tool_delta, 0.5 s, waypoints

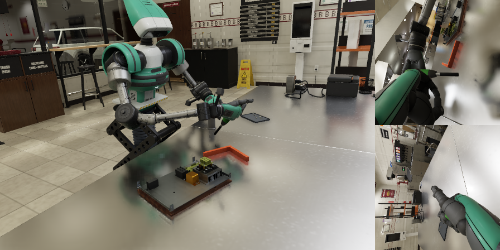R 209 300 1178, 36 -21 91, 84 50 -22, 0, tips 66 95 80, 22 46 77, 5 44 76, -11 41 75, -29 45 75. L 138 409 1241, 53 79 -31, 7 32 94, 0, tips 18 -39 106, 19 -51 108, 7 -45 65, -10 -42 59, -22 -41 53. Base. Camera 484, -2 32 95, 100 6 0

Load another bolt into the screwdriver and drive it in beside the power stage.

R501499500500500500500t499500500i500501497m500501497r500501498l500500499 L568462538507482556500t501498499i501504498r500500500l501501501 B500500500
